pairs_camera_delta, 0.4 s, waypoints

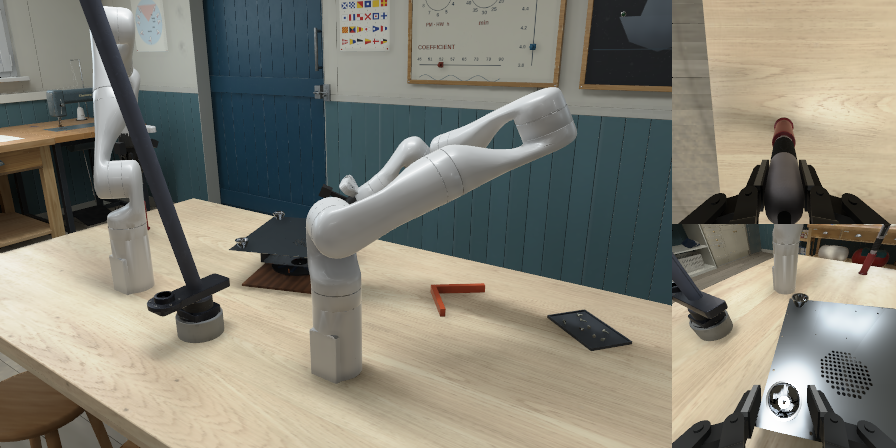R -41 43 1351, -73 61 30, 13 -32 94, 49. L -661 -157 1852, 2 95 31, 79 17 -58, 31. Camera 599, -2 -95 -31

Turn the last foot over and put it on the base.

R: position x=-1 y=-15 z=-5 grip=-5 | L: grip=-10
